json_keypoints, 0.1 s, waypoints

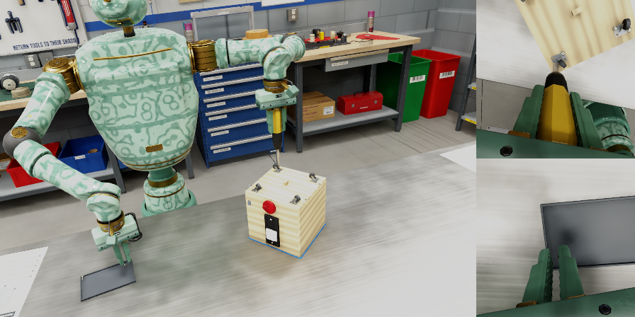R 503 -135 53, 0 1 -100, 28 -96 -1, 9. L 399 381 320, -1 -1 -100, 0 -100 1, 28. Base. Camera 1318 51 730, -87 19 -46, 26 96 -9
{"right": {"points": [502.4, -135.9, 172.7, 498.6, -121.0, 52.8, 506.6, -149.0, 52.6]}, "left": {"points": [399.9, 381.3, 440.3, 399.3, 356.8, 320.4, 399.1, 404.5, 320.1]}, "base": [0.0, 0.0, 0.000]}

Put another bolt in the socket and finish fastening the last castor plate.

{"right": {"points": [502.5, -135.2, 173.4, 498.6, -120.2, 53.5, 506.8, -148.6, 53.3]}, "left": {"points": [400.0, 381.2, 437.6, 399.1, 371.0, 317.6, 398.9, 391.0, 317.6]}, "base": [0.0, -0.1, 0.000]}
